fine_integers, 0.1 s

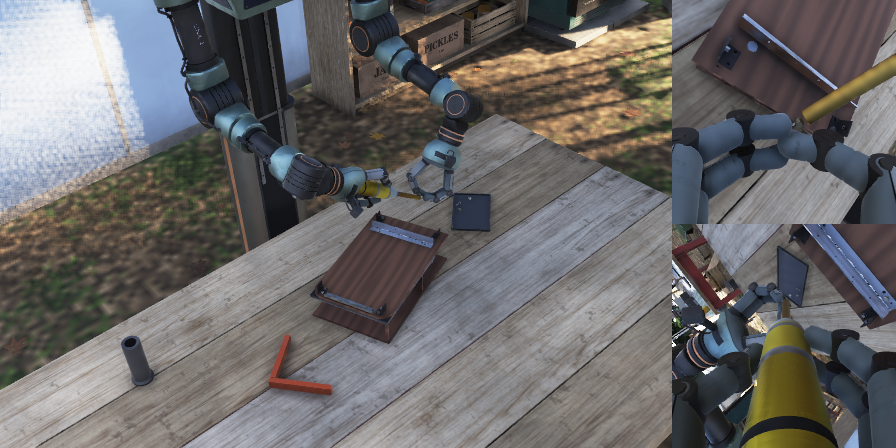R 432 -25 995, -1 82 -57, -46 -51 -73, 23, tips 0 -20 145, 12 21 146, -12 19 146. L 430 106 895, 1 -56 -83, -62 -66 44, 0, tips 0 5 128, 12 -4 130, -12 -4 130. Base. Camera 1495 -889 2012, -64 44 -63, 62 78 -8
43199,-2473,99483,-21253,5121,2872,2320,0,-2025,14452,1151,2146,14649,-1151,1862,14621,42990,10605,89541,24323,-8340,2675,0,0,481,12804,1151,-369,12983,-1152,-409,12989,0,0,0

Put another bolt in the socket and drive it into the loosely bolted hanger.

43225,-2381,99693,-21257,5120,2875,826,0,450,13269,1152,46,13843,-1151,-137,13813,42977,10610,89547,24324,-8342,2680,0,0,326,12685,1151,-267,12851,-1152,-241,12888,-5,-9,-2
